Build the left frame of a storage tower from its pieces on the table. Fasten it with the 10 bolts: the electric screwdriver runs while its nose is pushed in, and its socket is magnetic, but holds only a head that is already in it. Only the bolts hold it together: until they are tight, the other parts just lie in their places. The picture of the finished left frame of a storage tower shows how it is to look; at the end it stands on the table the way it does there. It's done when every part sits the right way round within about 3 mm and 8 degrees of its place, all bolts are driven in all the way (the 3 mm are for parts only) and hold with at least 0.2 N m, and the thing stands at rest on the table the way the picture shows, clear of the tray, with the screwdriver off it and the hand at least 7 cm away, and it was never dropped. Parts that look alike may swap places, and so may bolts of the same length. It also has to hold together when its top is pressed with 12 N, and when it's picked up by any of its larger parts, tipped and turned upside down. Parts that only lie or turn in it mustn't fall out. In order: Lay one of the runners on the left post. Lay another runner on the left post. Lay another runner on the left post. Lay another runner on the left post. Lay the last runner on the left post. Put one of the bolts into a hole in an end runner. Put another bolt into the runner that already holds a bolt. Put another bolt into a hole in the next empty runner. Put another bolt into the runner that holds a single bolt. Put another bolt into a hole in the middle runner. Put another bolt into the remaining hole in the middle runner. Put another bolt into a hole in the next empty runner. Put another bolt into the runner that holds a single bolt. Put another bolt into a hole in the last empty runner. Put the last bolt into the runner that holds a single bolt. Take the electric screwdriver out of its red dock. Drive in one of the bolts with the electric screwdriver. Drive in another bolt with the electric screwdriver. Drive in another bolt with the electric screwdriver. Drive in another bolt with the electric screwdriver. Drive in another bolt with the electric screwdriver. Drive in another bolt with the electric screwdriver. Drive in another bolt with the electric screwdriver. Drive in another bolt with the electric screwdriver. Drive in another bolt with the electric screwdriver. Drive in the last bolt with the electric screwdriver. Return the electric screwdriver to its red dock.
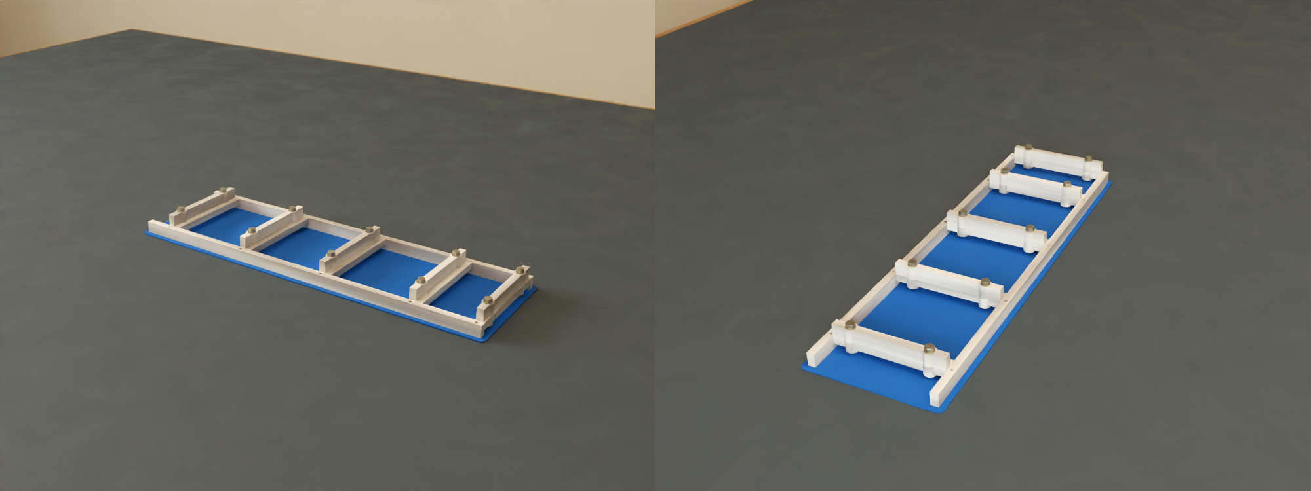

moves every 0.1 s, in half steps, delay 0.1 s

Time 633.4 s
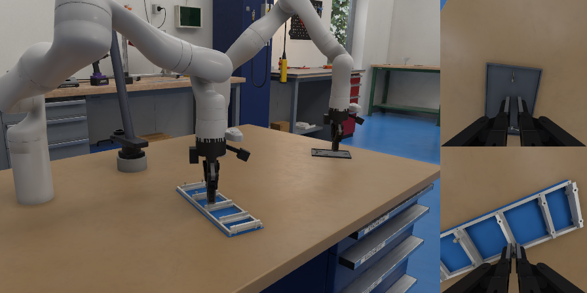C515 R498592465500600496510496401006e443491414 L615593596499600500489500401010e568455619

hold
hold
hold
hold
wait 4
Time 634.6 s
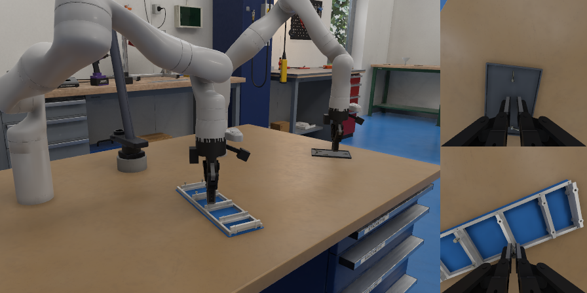C515 R498592465500600496510496401006e443491414 L615593596499600500489500401010e568455619

hold
R501504501
hold
R500506500
hold
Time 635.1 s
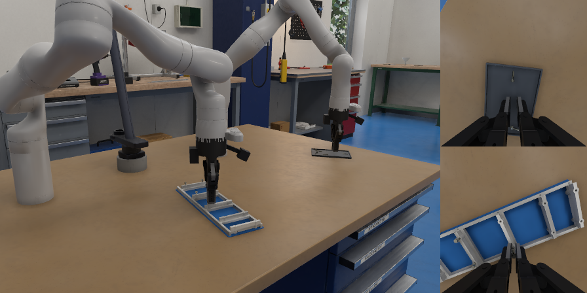C515 R498592465500600496510496401006e443491414 L615593596499600500489500401010e568455619

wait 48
R500502500
hold
R500500500
hold
R500504500
R500506500
hold
R500508500
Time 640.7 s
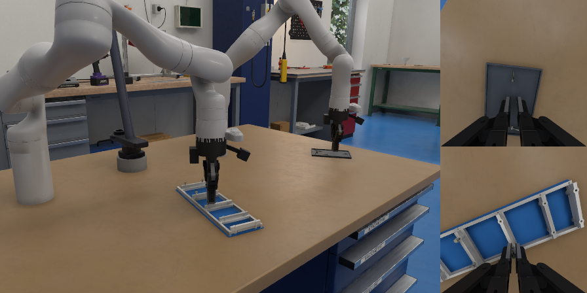C515 R498592465499600496510496401006e443491414 L615593596499600500489500401010e568455619

hold
hold
hold
hold
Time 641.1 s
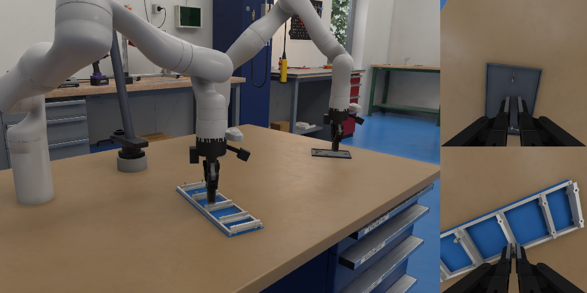C515 R498592465499600496510496401006e444491414 L615593596499600500489500401010e568455619

hold
hold
hold
hold
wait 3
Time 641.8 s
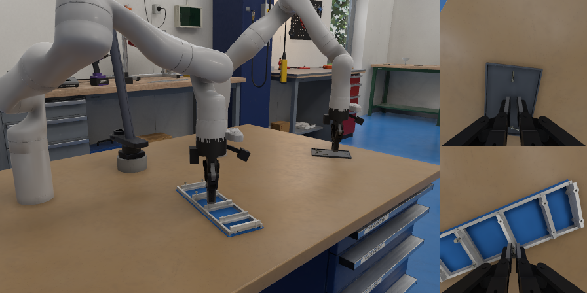C515 R498592465499600496510496401006e444491414 L615593596499600500489500401010e568455619

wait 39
R500504500
R500502500
R500500500
hold
R501502499
R501504499
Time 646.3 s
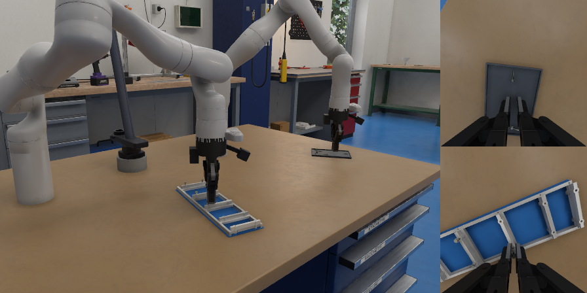C515 R498592465499600496510496401006e443491414 L615593596499600500489500401010e568455619

R501506499
R500508500
hold
hold
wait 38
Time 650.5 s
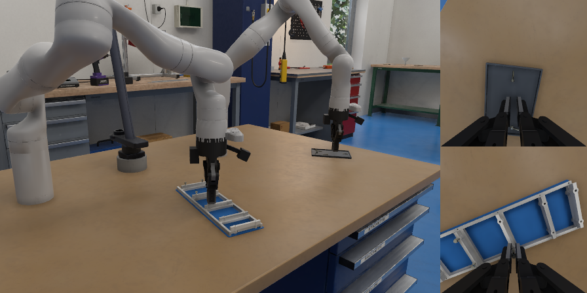C515 R498592465499600496510496401006e443491414 L615593596499600500489500401010e568455619

hold
hold
hold
hold
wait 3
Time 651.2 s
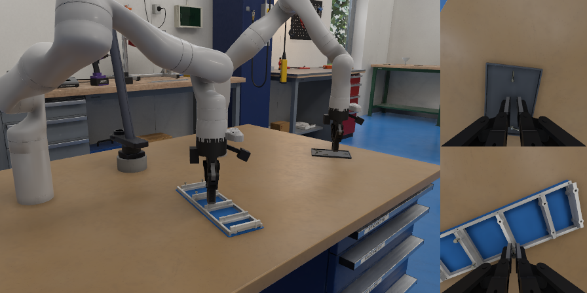C515 R498592465499600496510496401006e443491414 L615593596499600500489500401010e568455619

hold
hold
hold
hold
hold
hold
R500506500
R501502501
R501500501
hold
hold
R501502501
R501504501
R501506501
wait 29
R501504501
R501500501
R501492501
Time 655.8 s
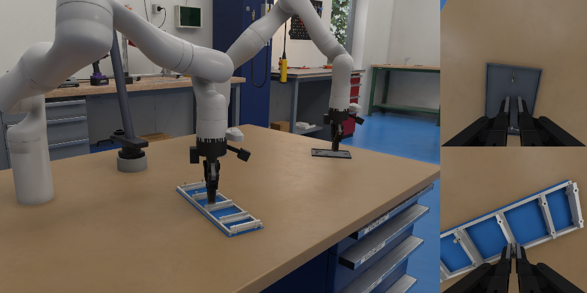C515 R498592465499600496510496401006e444491414 L615593596499600500489500401010e568455619

R500486500
R501484493
R505488489e494502495
R509492484
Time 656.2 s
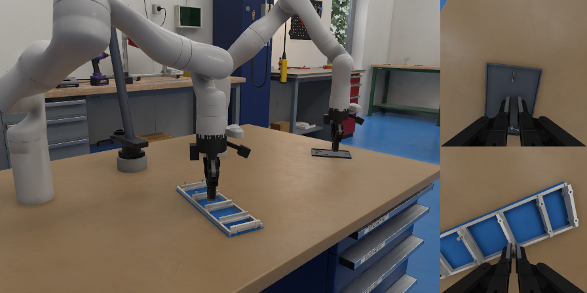C515 R498589464500600496510496401006e443489414 L615593596499600500489500401010e568455619

R508498486
R504500490
hold
R501500499
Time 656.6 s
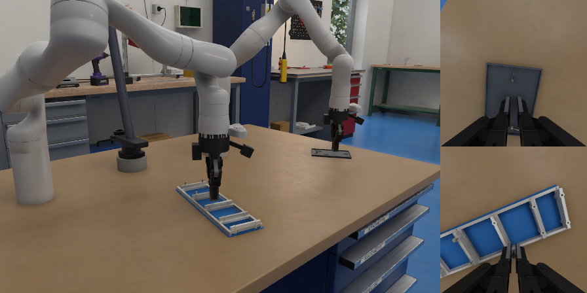C515 R500589462499600496510496401006e442490413 L615593596499600500489500401010e568455619

hold
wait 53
R497502506500500503500
R495502514500500506500
R493504519502500507500
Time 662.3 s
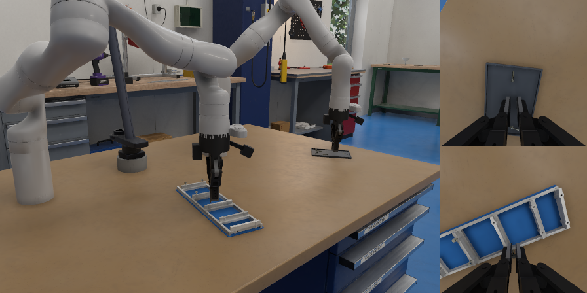C515 R500589462499600496510496401006e442490413 L615593596499600500489500401010e568455619

R493504516
R493508507502500504500
R496508504
R500508500
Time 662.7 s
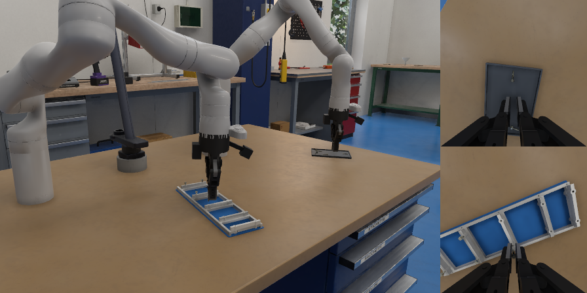C515 R498590465496600497510497401006e445491415 L615593596499600500489500401010e568455619

R500504500
R499504499
hold
R500502500
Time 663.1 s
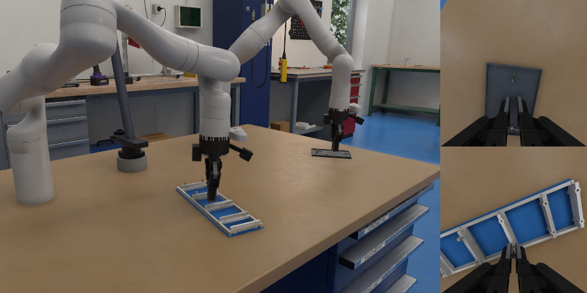C515 R498591465495600497511498401006e445492415 L615593596499600500489500401010e568455619

hold
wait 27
R500502500
R500504500
R500506500
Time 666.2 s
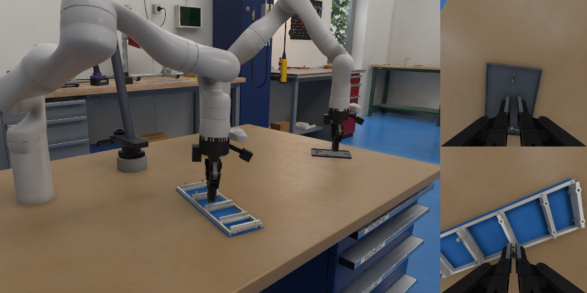C515 R498591465495600497510498401006e445492415 L615593596499600500489500401010e568455619

R500508500
R500506500
R500508500
R500510500
hold
R501512499
